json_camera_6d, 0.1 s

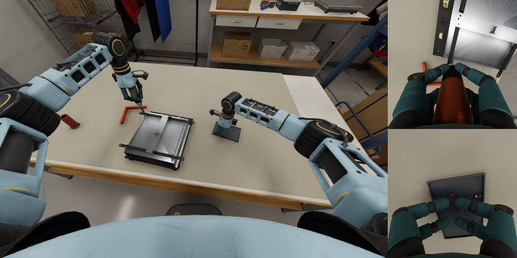R 161 11 726, 0 57 82, 49 -72 50, 8, tips 19 -12 109, 19 12 109, -19 12 109, -19 -12 109. L -268 -143 602, 2 59 81, 0 81 -59, 8, tips 21 12 129, 19 -13 130, -19 -4 129, -19 6 130. Base. Head 0 55. Camera 615, 0 -57 -82
{"right": {"position": [0.161, 0.011, 0.726], "rotation": [-0.873, -0.399, 0.281, 0.488, -0.719, 0.495], "gripper": 0.008, "thumb": [0.019, -0.012, 0.109], "index": [0.019, 0.012, 0.109], "middle": [-0.019, 0.012, 0.109], "ring": [-0.019, -0.012, 0.109]}, "left": {"position": [-0.268, -0.143, 0.602], "rotation": [1.000, -0.011, -0.012, 0.002, 0.810, -0.586], "gripper": 0.008, "thumb": [0.021, 0.012, 0.129], "index": [0.019, -0.013, 0.130], "middle": [-0.019, -0.004, 0.129], "ring": [-0.019, 0.006, 0.130]}, "base": [0.000, 0.000, 0.000], "head": [-0.001, 0.961]}

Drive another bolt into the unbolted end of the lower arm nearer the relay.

{"right": {"position": [0.161, 0.011, 0.726], "rotation": [-0.873, -0.398, 0.282, 0.488, -0.719, 0.495], "gripper": 0.008, "thumb": [0.019, -0.012, 0.109], "index": [0.019, 0.012, 0.110], "middle": [-0.019, 0.012, 0.109], "ring": [-0.019, -0.012, 0.110]}, "left": {"position": [-0.267, -0.140, 0.605], "rotation": [1.000, -0.011, -0.013, 0.002, 0.808, -0.589], "gripper": 0.000, "thumb": [0.019, -0.005, 0.120], "index": [0.019, 0.016, 0.112], "middle": [-0.019, 0.024, 0.109], "ring": [-0.019, -0.024, 0.109]}, "base": [0.000, 0.000, 0.000], "head": [-0.001, 0.961]}
